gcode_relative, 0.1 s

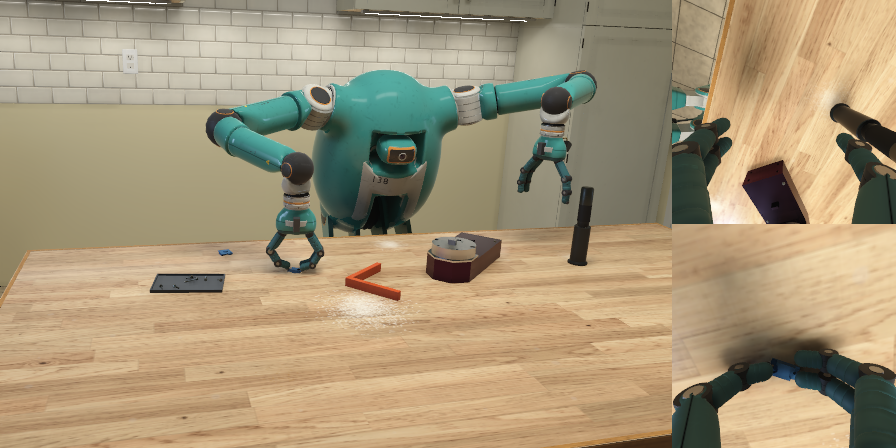R 525 -374 6, 0 0 -100, 18 98 0, 20, tips 0 -19 130, 12 18 130, -12 18 130. L 450 298 152, 0 0 -100, 94 33 -1, 116, tips 0 67 145, 12 -66 147, -12 -66 147. Base. Camera 1914 -671 527, -92 26 -28, 26 97 4

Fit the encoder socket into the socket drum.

T2 G91 G1 X0.0 Y0.0 Z0.0 A0.0 B0.0 C0.0 S116.0
